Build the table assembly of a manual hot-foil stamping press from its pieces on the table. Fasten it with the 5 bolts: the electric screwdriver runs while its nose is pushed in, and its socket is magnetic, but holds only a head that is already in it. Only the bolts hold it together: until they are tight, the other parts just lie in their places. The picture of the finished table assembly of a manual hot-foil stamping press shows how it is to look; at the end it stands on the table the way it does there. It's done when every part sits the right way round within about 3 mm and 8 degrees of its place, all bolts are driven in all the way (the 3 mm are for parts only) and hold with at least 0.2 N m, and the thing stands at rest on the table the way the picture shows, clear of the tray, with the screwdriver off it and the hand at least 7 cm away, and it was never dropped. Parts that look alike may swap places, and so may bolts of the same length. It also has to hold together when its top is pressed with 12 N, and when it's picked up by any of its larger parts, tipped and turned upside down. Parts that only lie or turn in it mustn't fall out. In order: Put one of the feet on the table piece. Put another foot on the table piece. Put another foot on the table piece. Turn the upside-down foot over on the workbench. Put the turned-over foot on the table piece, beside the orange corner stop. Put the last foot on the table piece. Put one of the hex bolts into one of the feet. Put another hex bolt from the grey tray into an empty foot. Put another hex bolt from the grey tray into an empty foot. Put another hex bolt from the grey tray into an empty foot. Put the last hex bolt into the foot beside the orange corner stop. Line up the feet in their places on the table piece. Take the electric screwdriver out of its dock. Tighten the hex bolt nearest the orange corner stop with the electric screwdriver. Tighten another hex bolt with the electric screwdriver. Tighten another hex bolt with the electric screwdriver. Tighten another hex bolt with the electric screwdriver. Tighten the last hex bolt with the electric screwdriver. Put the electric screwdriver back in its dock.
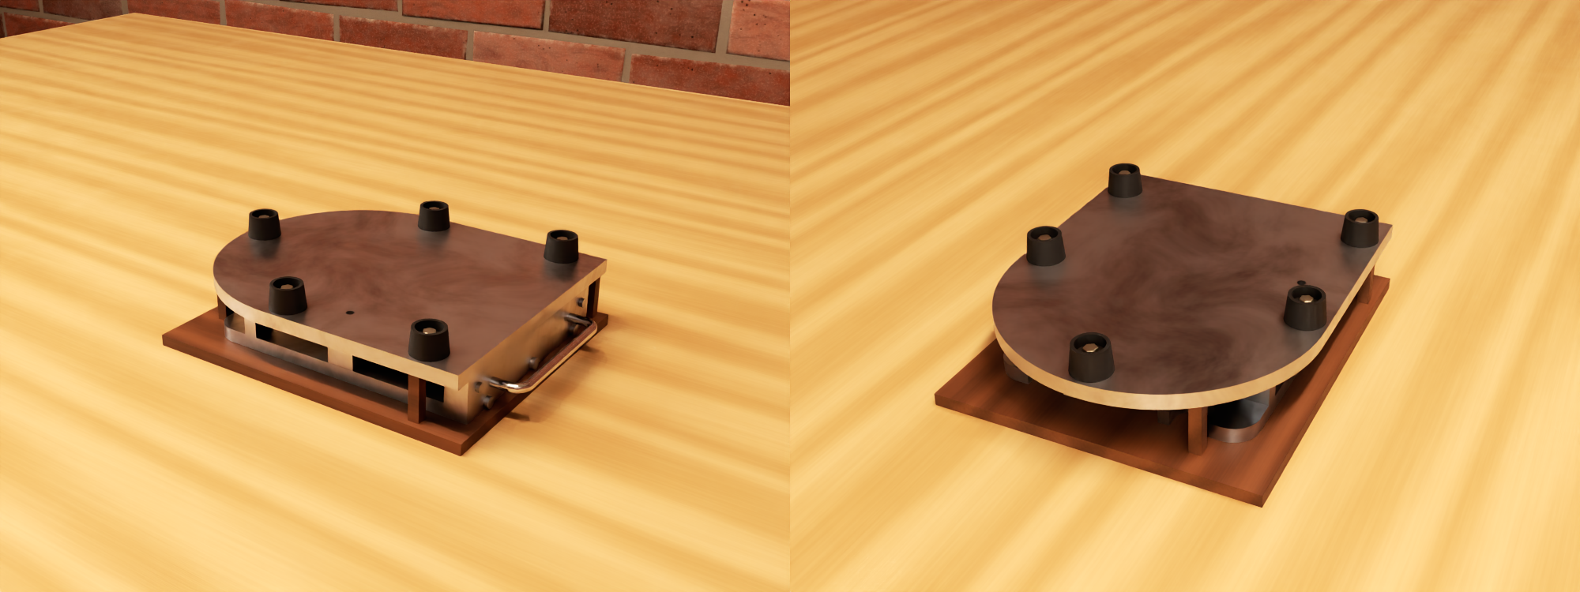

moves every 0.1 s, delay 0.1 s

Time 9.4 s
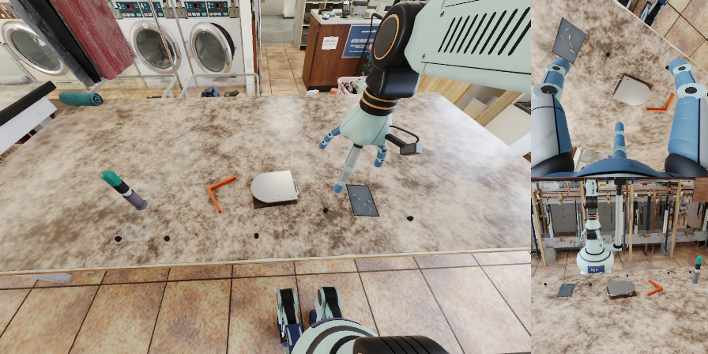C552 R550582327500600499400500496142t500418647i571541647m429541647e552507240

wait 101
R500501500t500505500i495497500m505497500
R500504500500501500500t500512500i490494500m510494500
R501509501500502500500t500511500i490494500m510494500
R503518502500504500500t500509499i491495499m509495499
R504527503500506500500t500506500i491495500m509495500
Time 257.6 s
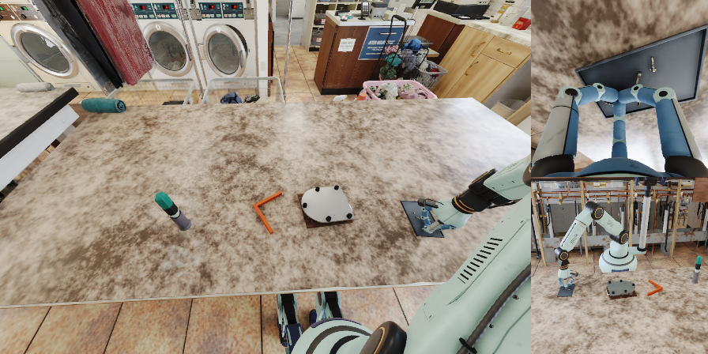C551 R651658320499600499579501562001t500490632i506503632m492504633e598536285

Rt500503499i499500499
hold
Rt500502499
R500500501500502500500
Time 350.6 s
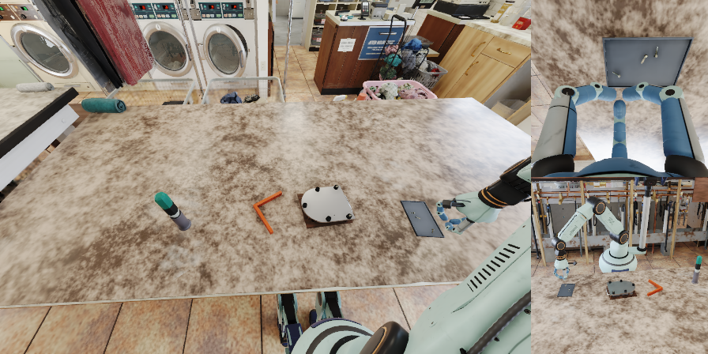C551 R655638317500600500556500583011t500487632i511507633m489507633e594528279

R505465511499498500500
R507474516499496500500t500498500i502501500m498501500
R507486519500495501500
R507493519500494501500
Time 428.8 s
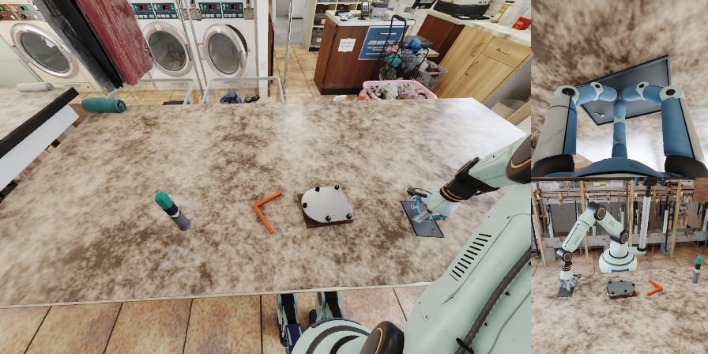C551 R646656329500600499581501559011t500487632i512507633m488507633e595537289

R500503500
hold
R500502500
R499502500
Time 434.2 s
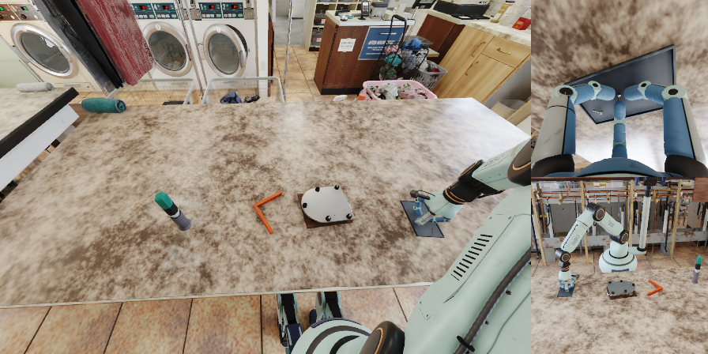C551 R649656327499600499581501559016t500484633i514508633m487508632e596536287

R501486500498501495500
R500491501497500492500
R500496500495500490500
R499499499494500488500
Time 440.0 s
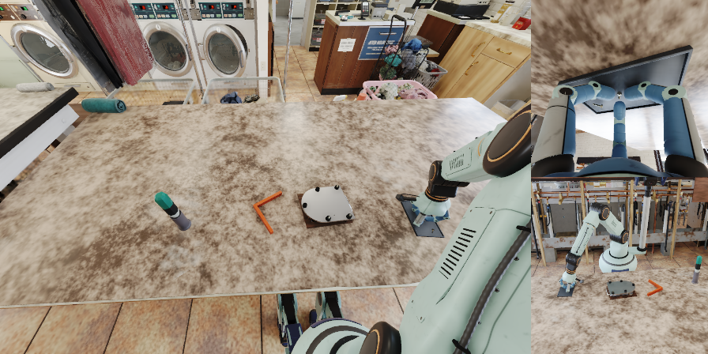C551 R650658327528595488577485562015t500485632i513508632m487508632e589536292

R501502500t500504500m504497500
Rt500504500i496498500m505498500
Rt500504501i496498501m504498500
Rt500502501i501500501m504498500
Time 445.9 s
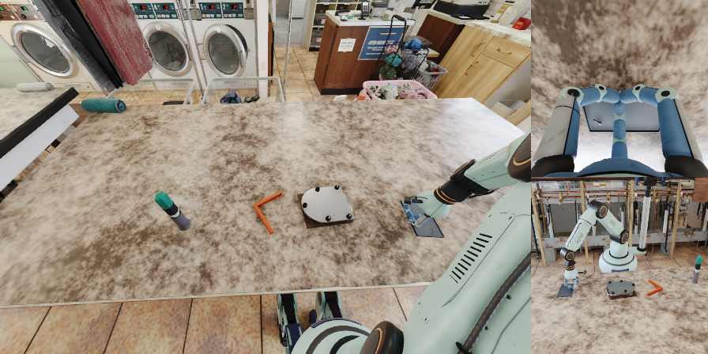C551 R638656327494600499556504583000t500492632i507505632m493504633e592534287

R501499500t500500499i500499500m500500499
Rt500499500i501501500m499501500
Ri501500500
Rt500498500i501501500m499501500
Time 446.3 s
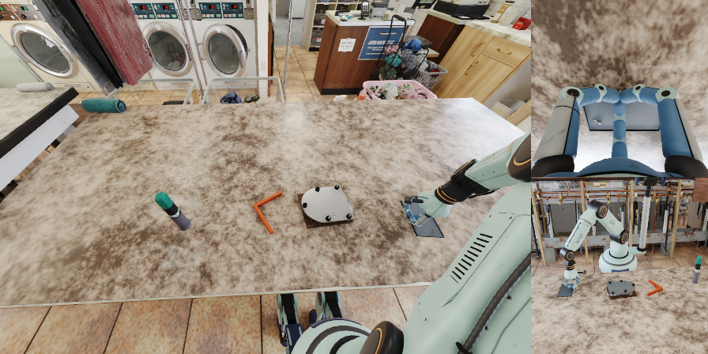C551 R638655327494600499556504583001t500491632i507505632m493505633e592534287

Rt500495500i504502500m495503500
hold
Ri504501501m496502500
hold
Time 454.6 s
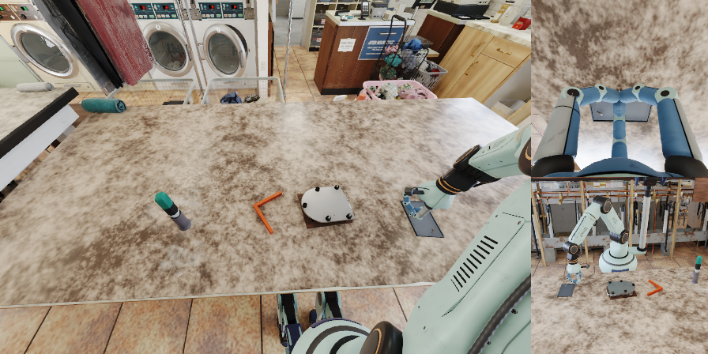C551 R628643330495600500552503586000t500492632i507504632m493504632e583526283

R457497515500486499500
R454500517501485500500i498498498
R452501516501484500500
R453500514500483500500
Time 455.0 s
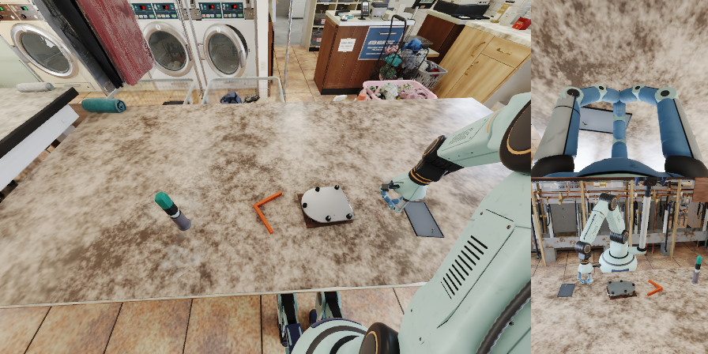C551 R609642337496600499532502595000t500492632i507504632m493504632e573523283

R452499515500483500500
R452500516501484500500
R453500516501484499500
R453500516500484499500
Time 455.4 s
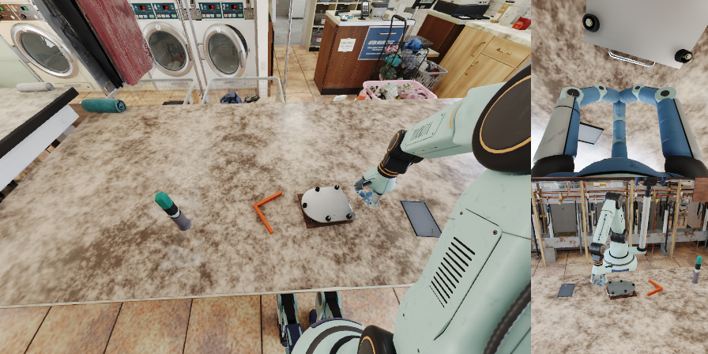C551 R588642343498600499507501600000t500492632i507504632m493504632e565521284

R454500516500484500500
R453499516500484500500m502498499
R454498515501485500500
R459499514501486500500
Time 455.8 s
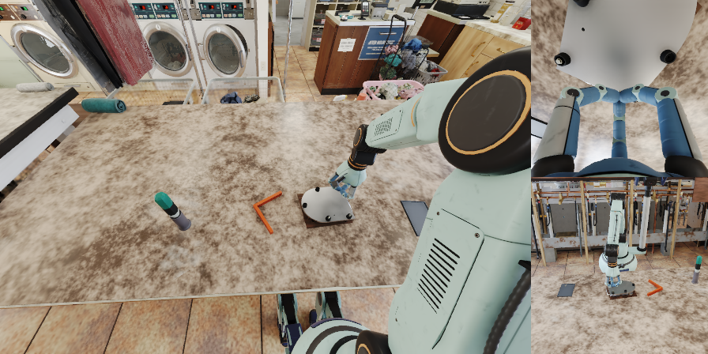C551 R568641350500600499483501599000t500492632i507504632m493504632e557522286

R466500512500488500500
R472500509500490500500
R480500506500493501500
R487500505500496501500
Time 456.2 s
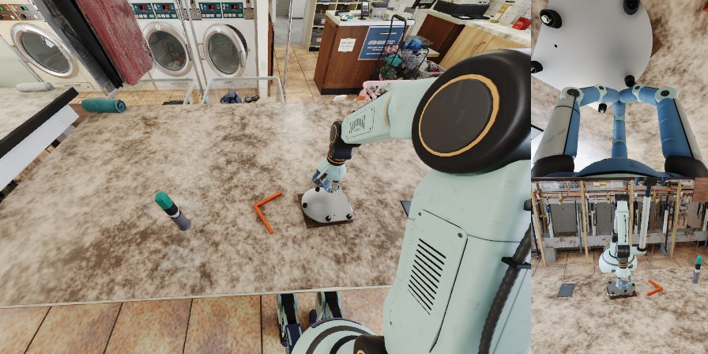C551 R556641354500600499468501595000t500492632i507504632m493504632e553523288

R493501504500497500500
R496501502i498497498
hold
hold
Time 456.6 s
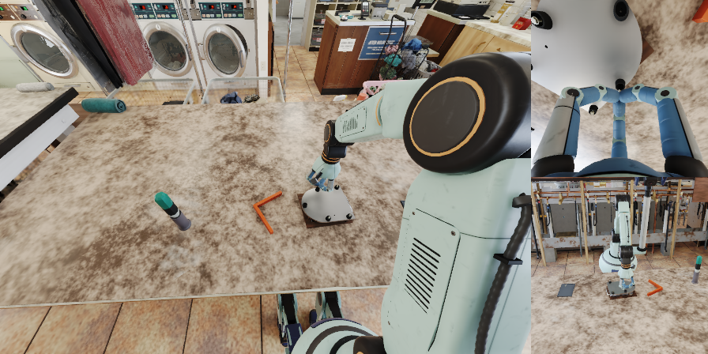C551 R554642355501600499466501594000t500492632i507504632m493504632e552524289

hold
hold
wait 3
Rm502499499
hold
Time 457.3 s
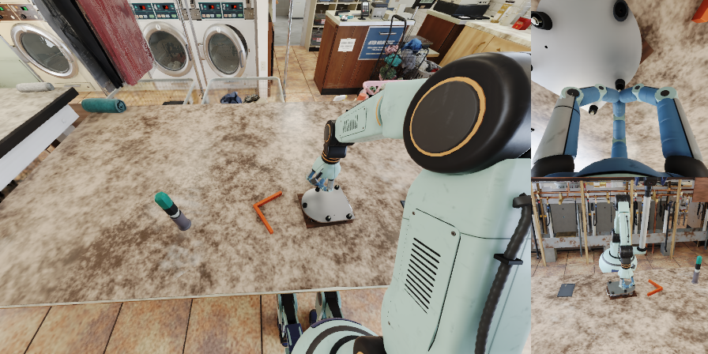C551 R554642355500600499466501594000t500492632i507504632m493504632e552524289

hold
hold
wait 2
Ri497499498
hold
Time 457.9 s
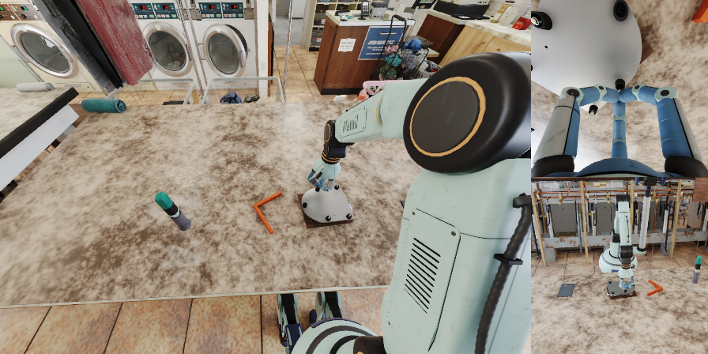C551 R554642355500600499466501594000t500492632i507503632m493504632e552524289

R499502500
R499504500t500502498
R499505500
R499506500
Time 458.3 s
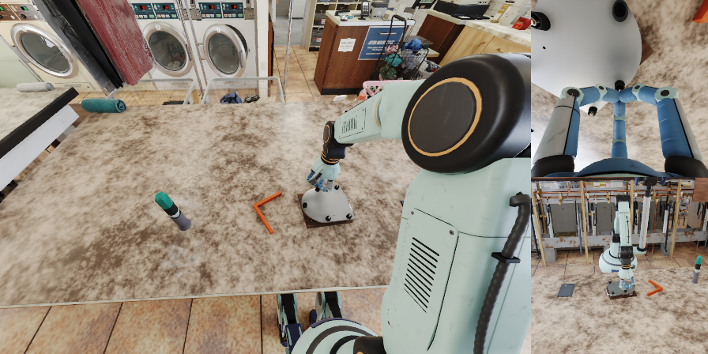C551 R553643355500600499466501594000t500492632i507503632m493504632e552524289

R500505500
R500503500
hold
hold
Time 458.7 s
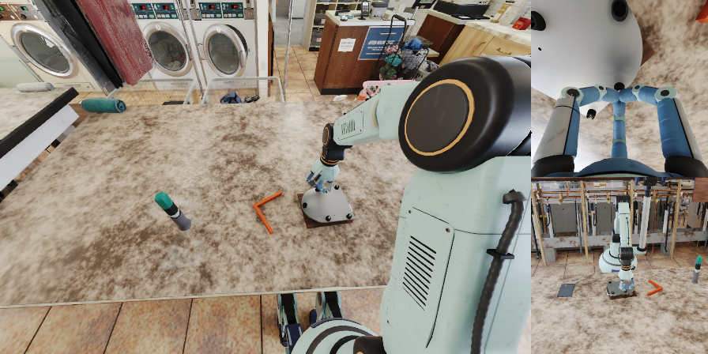C551 R553644355500600499466501594000t500492632i507503632m493504632e552525290

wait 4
Ri497499497
hold
hold
hold
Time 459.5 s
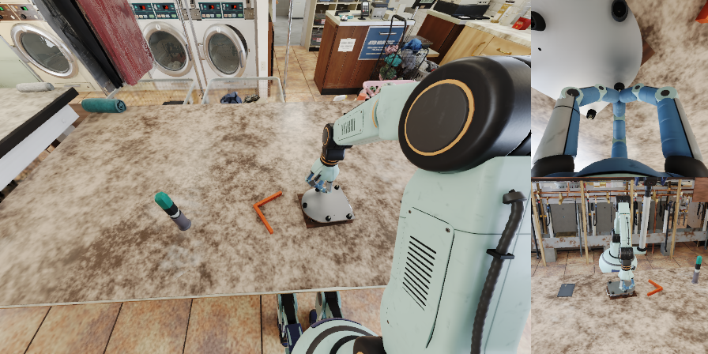C551 R553644355500600499466501594000t500492632i507503632m493504632e552525290

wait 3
R500501500t500502499i497499498m501499499
hold
R500501500m501499500
hold
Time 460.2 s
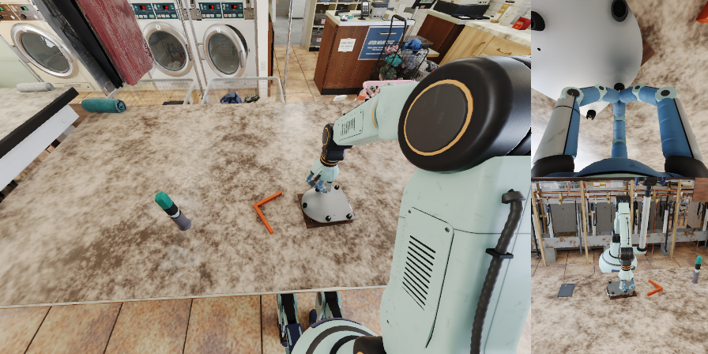C551 R553645355500600499466501594000t500492632i507504632m493504632e552525290

R500501500t500501499
hold
R500501500i498500499
Rt500502499m502499498
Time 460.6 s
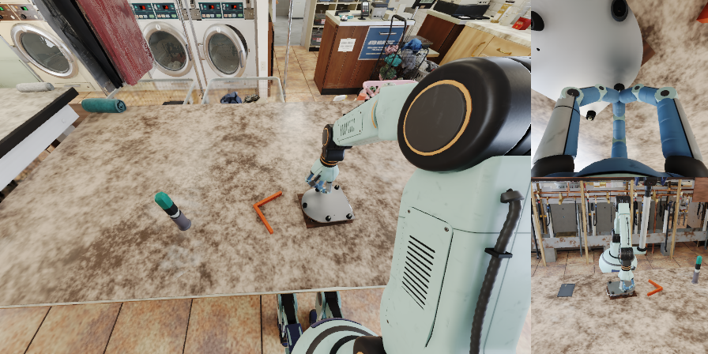C551 R553645355500600499466501594000t500492632i507504632m493503633e552525290

R500501500i499499499
hold
R500501499i499499500
hold
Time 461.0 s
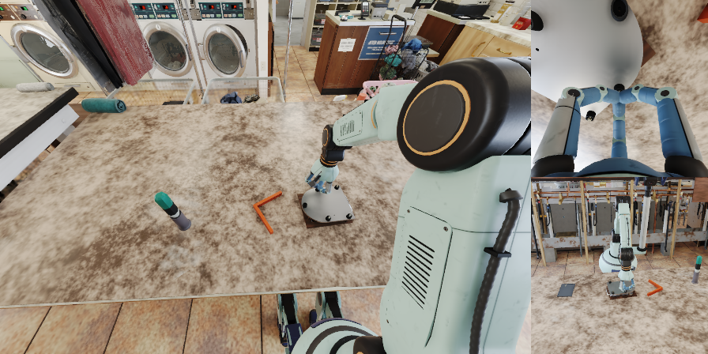C551 R553645355500600499466501594000t500493631i507504631m493504631e552525291

R500501500
hold
hold
R500500500
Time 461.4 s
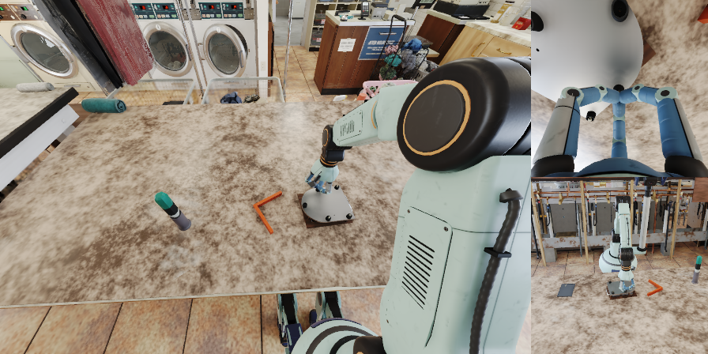C551 R553645355500600499466501594000t500493631i507504631m493504631e552525291

hold
hold
hold
hold
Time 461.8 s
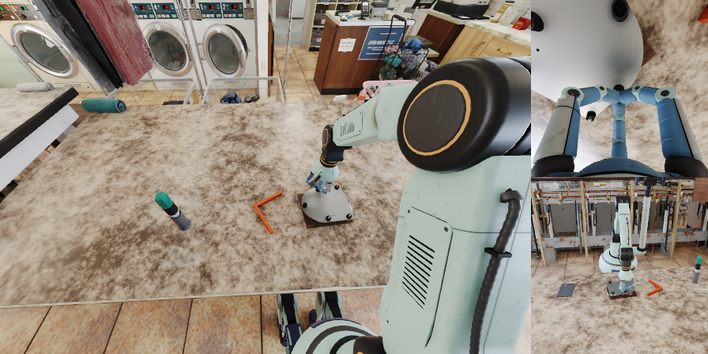C551 R553645355500600499466501594000t500493631i507504631m493504631e552525291

hold
hold
hold
hold
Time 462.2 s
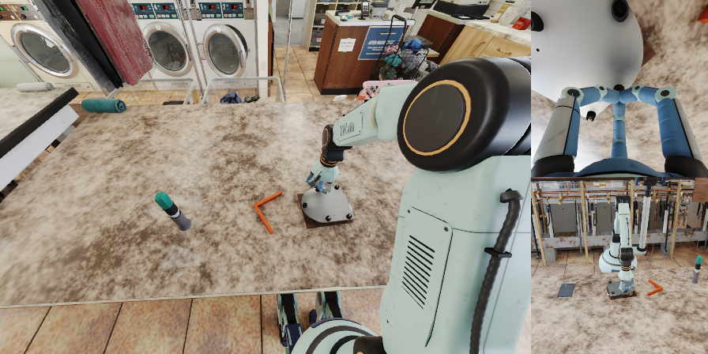C551 R553645355500600499466501594000t500493631i507504631m493504631e552525291

hold
hold
hold
hold
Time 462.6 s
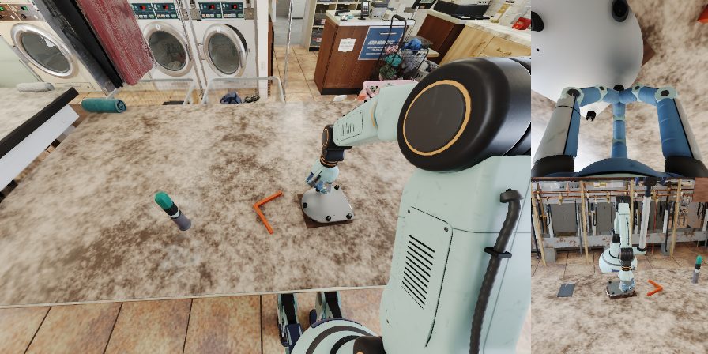C551 R553645355501600499466501594000t500493631i506503631m493503631e552525291

hold
hold
R500498500
hold
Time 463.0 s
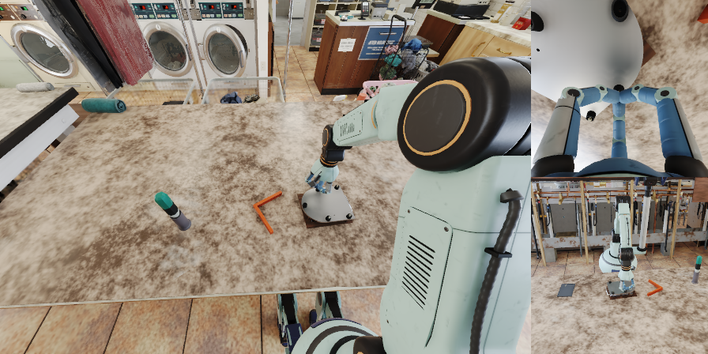C551 R553645355500600499466501594000t500493632i506503631m493503632e552525290

hold
R500499500
hold
hold
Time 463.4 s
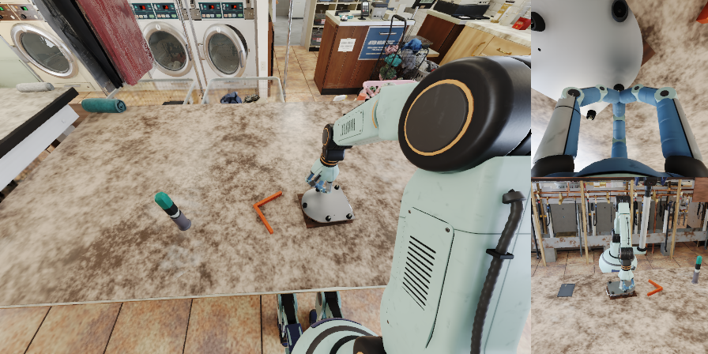C551 R553645355500600499466501594000t500493632i506503632m493503632e552525290

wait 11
R501500501
R502501501
hold
R501501500
hold
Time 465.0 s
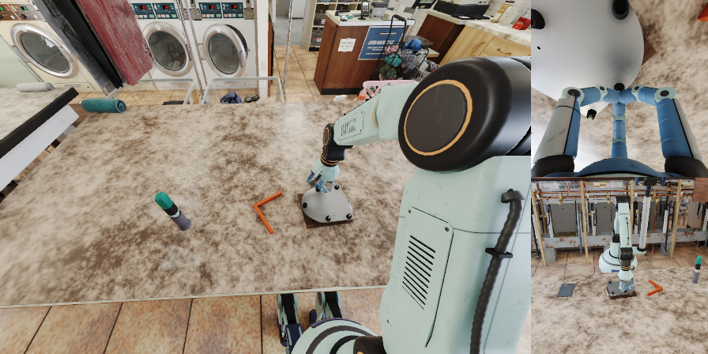C551 R554645356500600499466501594000t500493632i506503632m493503632e553525290

R500501500
hold
R500501500
R500501500
R499501500
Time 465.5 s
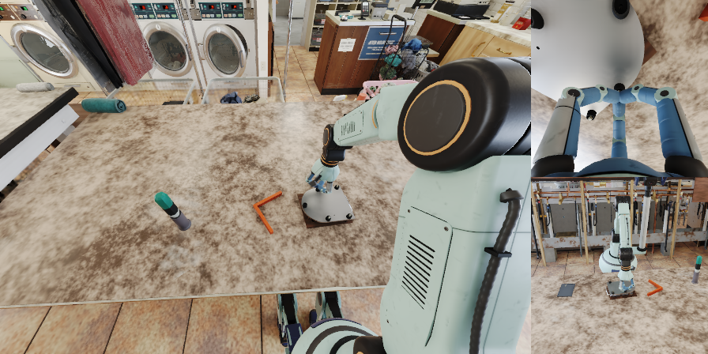C551 R554645356500600499466501594000t500493631i506504631m493504631e553525291

R500500500
hold
hold
hold
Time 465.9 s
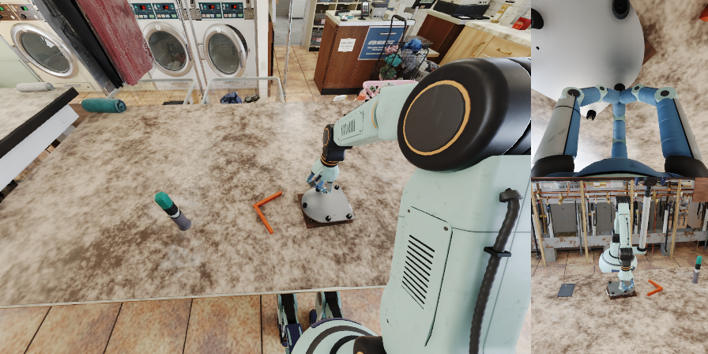C551 R554645356500600499466501594000t500493631i506503631m493503632e553525291

hold
hold
hold
hold
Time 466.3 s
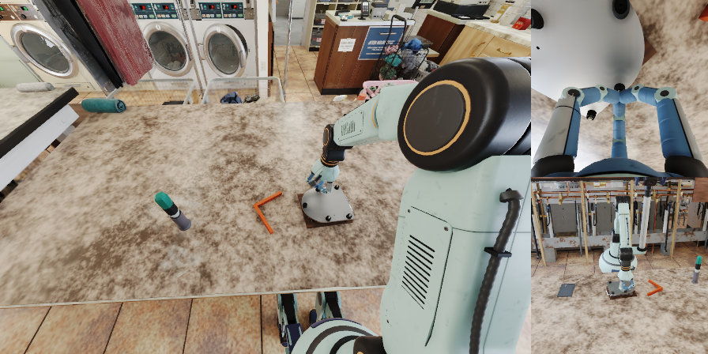C551 R554645356500600499466501594000t500493631i506503631m493503632e553525291

hold
hold
R499499500
R499498500
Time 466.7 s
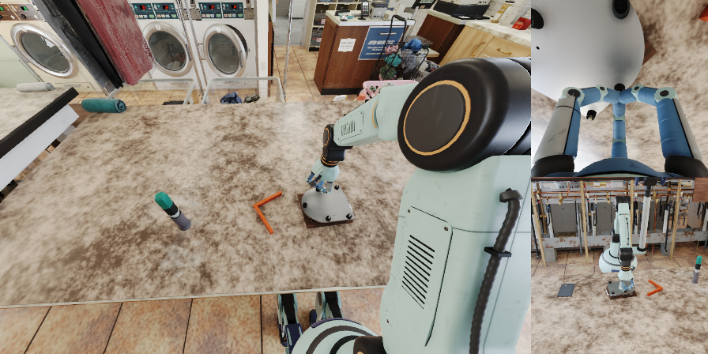C551 R554645356500600499466501594000t500493631i506503631m493503632e552525291

R500498500
R500499499
hold
hold
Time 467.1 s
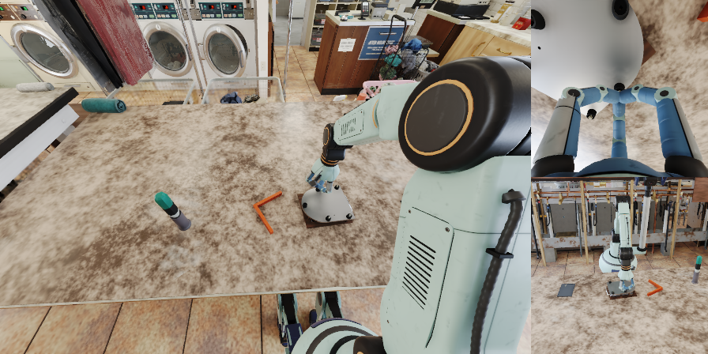C551 R554645355500600499466501594000t500493631i506503631m493503632e552525290

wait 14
R500501501
hold
R500502500
hold
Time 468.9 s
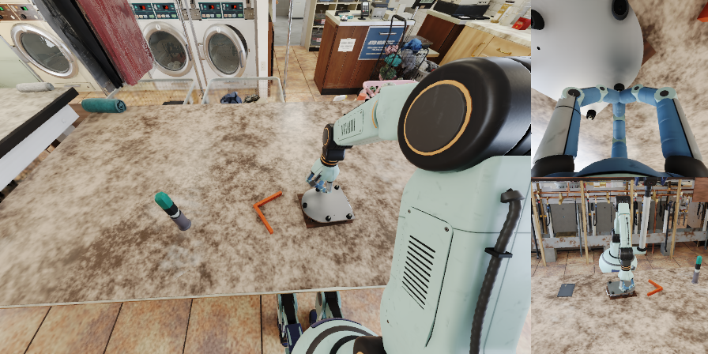C551 R554645356500600499466501594000t500493631i506503631m493503632e552525291

hold
R500501500
hold
R500500500
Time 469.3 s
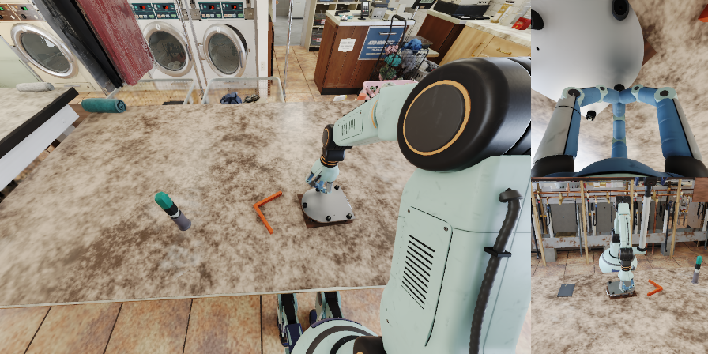C551 R554646355500600499466501594000t500493631i506503631m493503632e552525291

hold
hold
hold
hold
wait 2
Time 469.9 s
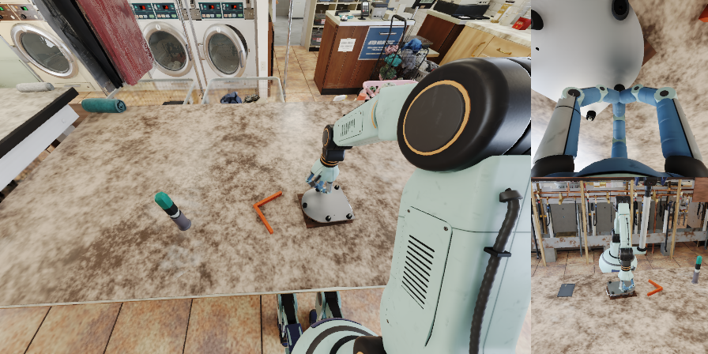C551 R554645355500600499466501594000t500493631i506503631m493503632e552525291

hold
hold
hold
R500501500
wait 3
